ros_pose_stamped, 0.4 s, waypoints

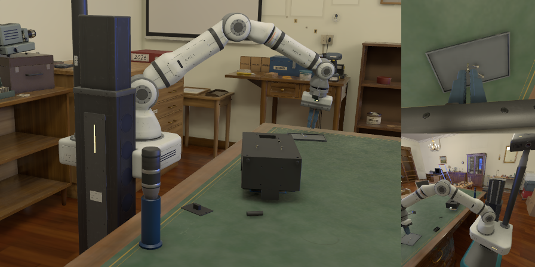R 467 -518 57, 9 15 -99, -20 97 12, 6. Base. Camera -1401 -920 461, 88 41 -24, 43 -90 3
pose: {position: {x: 0.4668, y: -0.5181, z: 0.0574}, orientation: {x: -0.098, y: 0.991, z: 0.068, w: 0.053}}
gripper: {position: 0.0059}
base: {forward: 0.0000, left: 0.0000, turn_left: 0.000}

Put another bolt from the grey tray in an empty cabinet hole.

pose: {position: {x: 0.3373, y: -0.5136, z: 0.1147}, orientation: {x: 0.035, y: 0.984, z: -0.042, w: 0.170}}
gripper: {position: 0.0000}
